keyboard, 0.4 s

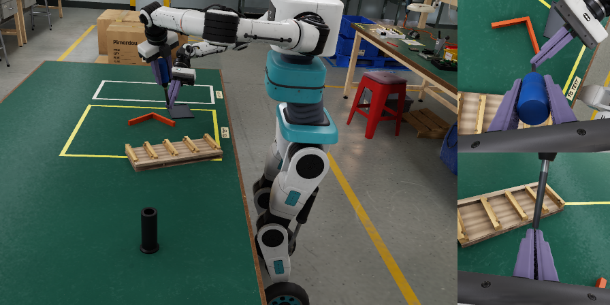R -179 607 1533, -15 56 -82, -98 0 18, 2. L -190 477 1455, 7 89 45, 71 -36 61, 35. Base. Camera 724, 3 46 89, 100 -7 0

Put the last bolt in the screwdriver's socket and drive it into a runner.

R> x2 L> a1 w1 i1 e16 j8 x35
